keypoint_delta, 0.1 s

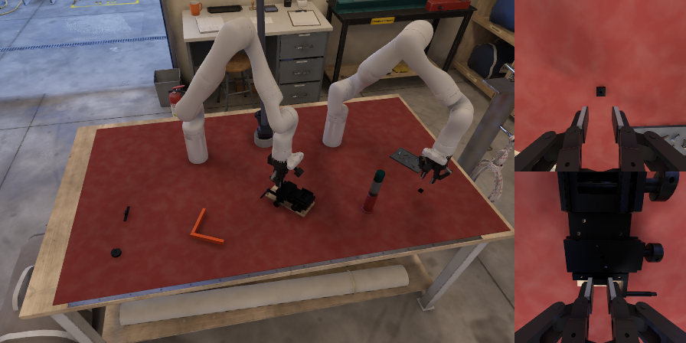R 90 1013 945, 0 100 1, -58 0 -81, 17. L 702 1002 958, 0 100 0, -64 0 77, 31. Camera 1093, 0 71 70, 100 0 0

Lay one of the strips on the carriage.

R501503500490500486510500514 L500500500
